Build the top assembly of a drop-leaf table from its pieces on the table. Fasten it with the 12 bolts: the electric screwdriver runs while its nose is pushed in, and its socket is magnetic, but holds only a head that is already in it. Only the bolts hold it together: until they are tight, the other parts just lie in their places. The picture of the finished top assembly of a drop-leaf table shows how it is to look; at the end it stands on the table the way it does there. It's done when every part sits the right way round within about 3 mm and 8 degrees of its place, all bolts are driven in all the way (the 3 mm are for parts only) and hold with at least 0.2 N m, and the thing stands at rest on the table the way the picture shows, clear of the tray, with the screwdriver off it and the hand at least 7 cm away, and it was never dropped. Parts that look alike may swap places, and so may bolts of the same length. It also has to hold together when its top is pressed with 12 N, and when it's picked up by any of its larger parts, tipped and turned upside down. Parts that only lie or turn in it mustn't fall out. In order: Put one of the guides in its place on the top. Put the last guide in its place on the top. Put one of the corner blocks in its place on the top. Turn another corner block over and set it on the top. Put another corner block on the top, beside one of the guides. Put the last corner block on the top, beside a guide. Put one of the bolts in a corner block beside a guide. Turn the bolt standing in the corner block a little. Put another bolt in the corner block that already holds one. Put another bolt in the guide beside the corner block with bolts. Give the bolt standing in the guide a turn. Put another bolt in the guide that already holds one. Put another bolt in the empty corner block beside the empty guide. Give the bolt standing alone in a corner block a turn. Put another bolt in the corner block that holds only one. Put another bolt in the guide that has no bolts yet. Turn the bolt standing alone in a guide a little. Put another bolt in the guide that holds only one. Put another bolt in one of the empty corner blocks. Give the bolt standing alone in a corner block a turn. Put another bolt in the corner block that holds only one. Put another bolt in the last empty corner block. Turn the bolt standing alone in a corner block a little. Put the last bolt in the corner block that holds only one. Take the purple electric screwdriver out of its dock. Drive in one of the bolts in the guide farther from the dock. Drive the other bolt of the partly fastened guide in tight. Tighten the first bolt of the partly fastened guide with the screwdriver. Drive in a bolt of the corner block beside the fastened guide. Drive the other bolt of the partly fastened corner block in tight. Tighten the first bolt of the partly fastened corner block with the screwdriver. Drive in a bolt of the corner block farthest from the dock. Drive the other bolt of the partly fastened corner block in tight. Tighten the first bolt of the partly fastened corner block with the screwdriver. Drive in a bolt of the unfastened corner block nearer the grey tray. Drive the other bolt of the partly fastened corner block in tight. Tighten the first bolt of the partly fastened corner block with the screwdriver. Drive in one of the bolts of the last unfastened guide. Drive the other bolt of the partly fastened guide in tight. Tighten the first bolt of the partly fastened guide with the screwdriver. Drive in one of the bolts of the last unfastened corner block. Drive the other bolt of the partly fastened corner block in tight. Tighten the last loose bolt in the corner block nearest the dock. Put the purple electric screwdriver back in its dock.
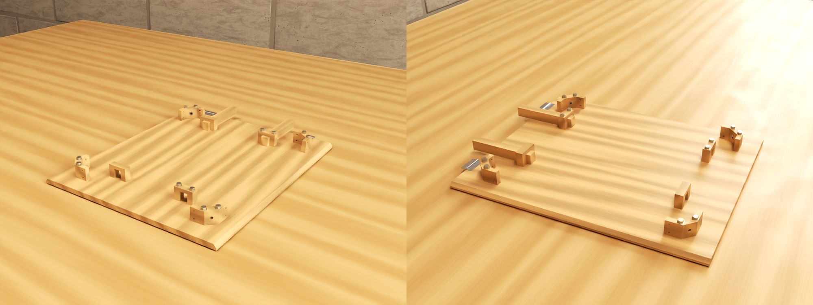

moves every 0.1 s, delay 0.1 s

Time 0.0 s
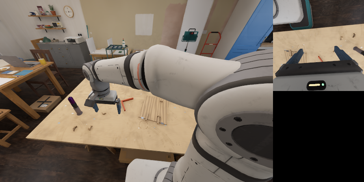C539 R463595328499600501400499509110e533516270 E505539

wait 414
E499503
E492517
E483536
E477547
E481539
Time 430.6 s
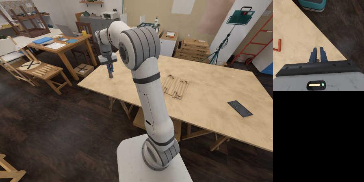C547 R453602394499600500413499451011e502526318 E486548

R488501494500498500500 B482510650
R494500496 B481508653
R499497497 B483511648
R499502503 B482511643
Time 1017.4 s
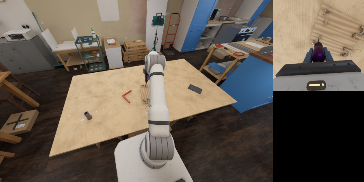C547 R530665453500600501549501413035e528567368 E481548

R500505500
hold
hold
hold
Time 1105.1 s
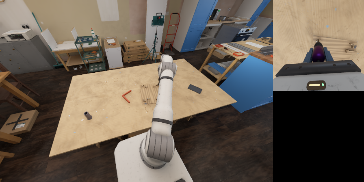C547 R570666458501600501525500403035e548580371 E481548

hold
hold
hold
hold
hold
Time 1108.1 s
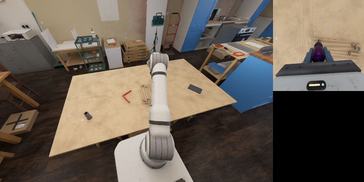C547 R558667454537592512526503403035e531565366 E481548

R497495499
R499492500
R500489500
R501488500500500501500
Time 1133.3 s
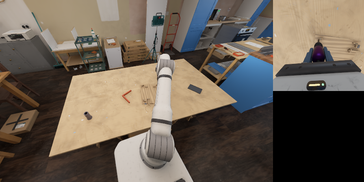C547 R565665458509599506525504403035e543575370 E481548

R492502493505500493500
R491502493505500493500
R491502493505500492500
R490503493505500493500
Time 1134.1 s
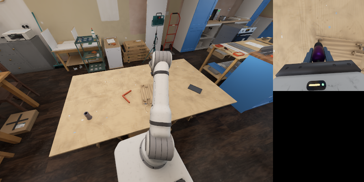C547 R558667453531593522527514405035e533561363 E481548

R496498497501500499500
R498496498
R499493499
R500490500
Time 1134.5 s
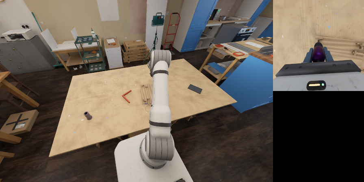C547 R556666452532592523528514405035e531559362 E481548

R501488495
R502488488500501502500
R505490473498504505500
R509492458496506508500
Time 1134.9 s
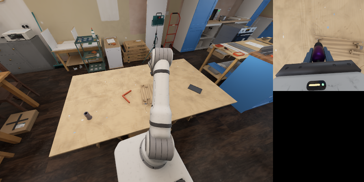C547 R557663450532592523527515405035e532555360 E481548

R511494447495507510500
R511494442494508511500
R510494441494508512500
R510495441493508511500
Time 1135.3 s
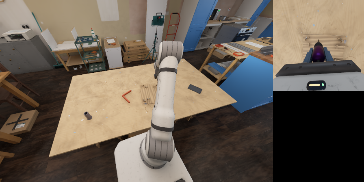C547 R560660431521597515516512402035e536545351 E481548

R510495442493508510500
R510496444493508510500
R509498455494507508500
R506501468496505506500
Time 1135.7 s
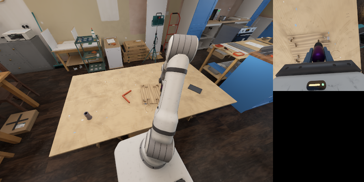C547 R565659408507600505504504400035e542536340 E481548

R503502483497502503500
hold
R500500499
hold
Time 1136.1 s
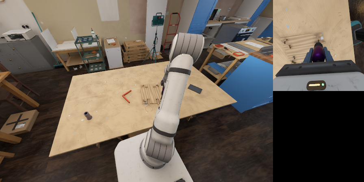C547 R566660399502600500499500400035e544534337 E481548

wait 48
R501499500
R504500499
R507502499
R507503499
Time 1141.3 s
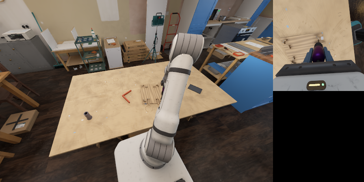C547 R567660399502600500500500400035e545534337 E481548

R505502500
R503501500
R501501499
R500501499
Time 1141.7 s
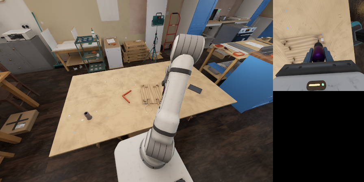C547 R569661399502600500500500400035e546535338 E481548

hold
R500500500
R500501500
R500501500
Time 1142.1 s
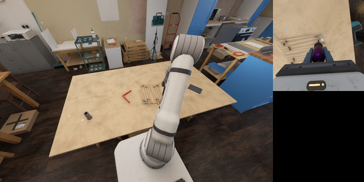C547 R569662399502600500500500400035e546536339 E481548

R500501500
R500502500
R500502500
R500502499
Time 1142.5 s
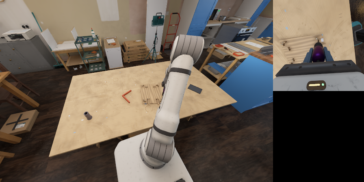C547 R569663399502600500500500400035e546536339 E481548

hold
R500503499
hold
hold
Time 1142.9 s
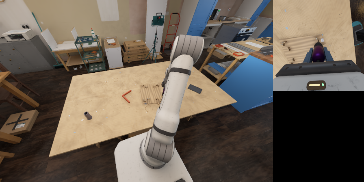C547 R569664399502600500500500400035e546536339 E481548

hold
hold
hold
hold
hold
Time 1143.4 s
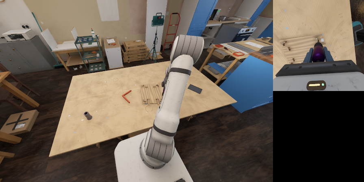C547 R569664399502600500500500400035e546536339 E481548

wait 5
R500503499
R500504499
hold
R500504500
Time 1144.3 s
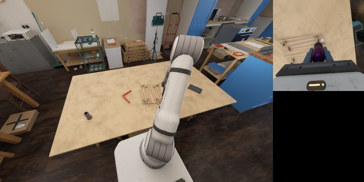C547 R569664399502600501500501400035e547536340 E481548

R500505500
hold
hold
hold
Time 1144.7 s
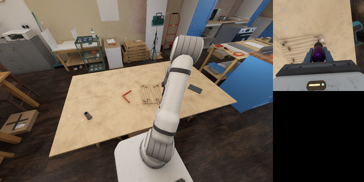C547 R569664399502600500500500400035e547537340 E481548

hold
hold
hold
hold
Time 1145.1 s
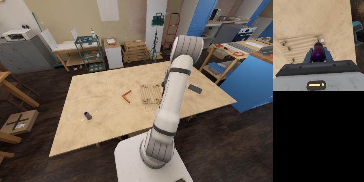C547 R569664399502600500500500400035e547537340 E481548

hold
R500504499
hold
hold
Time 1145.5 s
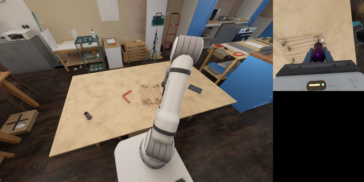C547 R569664399502600500500500400035e547537340 E481548

hold
hold
hold
R500504499
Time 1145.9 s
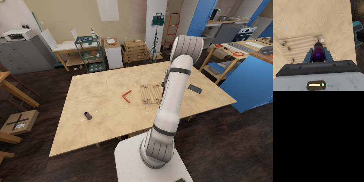C547 R569665399502600500500500400035e547537340 E481548

hold
hold
hold
hold
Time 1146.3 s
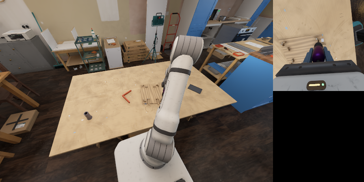C547 R569665399502600501500501400035e547537340 E481548

hold
R500504500
hold
hold
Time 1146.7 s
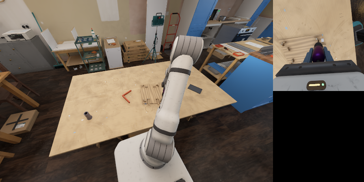C547 R569665399502600500500500400035e547537340 E481548

R500504499
hold
R500503499
R500502500
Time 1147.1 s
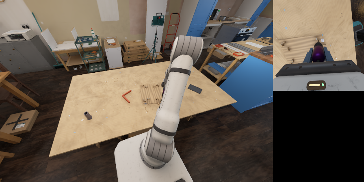C547 R569665399502600500500500400035e547537340 E481548

R500501500
R500500500
hold
R500501499
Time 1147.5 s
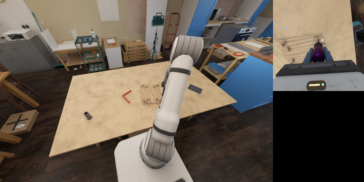C547 R569665399502600500500500400035e547537340 E481548

hold
hold
hold
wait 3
R499501501498500498500
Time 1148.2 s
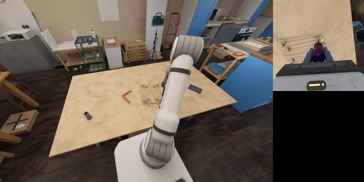C547 R569664399502600500500500400035e547537340 E481548

R497500503496500497500
R495501506494500496500
R494501507493500495500
R493502508493500494500
